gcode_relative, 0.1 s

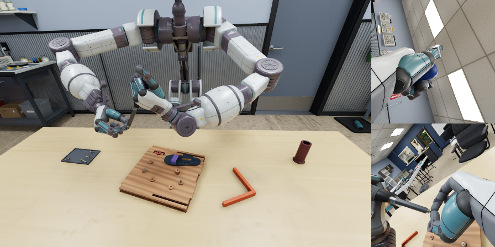R 742 -136 221, 17 94 -29, 98 -18 0, 0, tips 24 49 133, 28 66 135, 9 55 79. L 705 -84 426, -46 -51 72, -87 43 -25, 0, tips 86 -117 98, 31 -43 89, 7 -42 75. Base. Camera 1233 127 550, -85 -9 -52, -8 100 -3

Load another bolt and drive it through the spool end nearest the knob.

G4 P0
